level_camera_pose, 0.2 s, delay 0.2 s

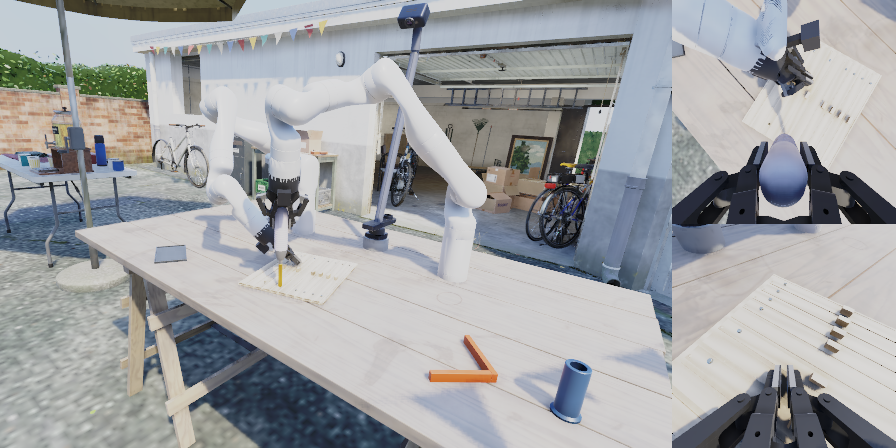R -108 430 1073, 71 70 7, 18 -8 -98, 6. L -130 260 919, -8 94 34, 98 1 19, 36. Camera 466, 2 27 96, 100 -6 0
R473607518571570507518492402006 L467565480492594534598501519036

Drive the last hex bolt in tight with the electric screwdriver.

R473609518571570506518491402008 L458562484492594534598502519000
